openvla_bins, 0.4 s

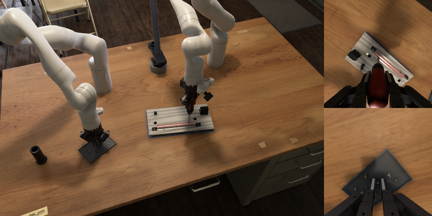R -292 154 1266, 0 64 77, 100 -4 3, 11. L 127 -24 1235, 1 63 77, -66 58 -46, 32. Camera 1109, 0 -63 -77

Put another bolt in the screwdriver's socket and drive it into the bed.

128 131 118 128 128 128 33 128 128 128 128 128 128 0
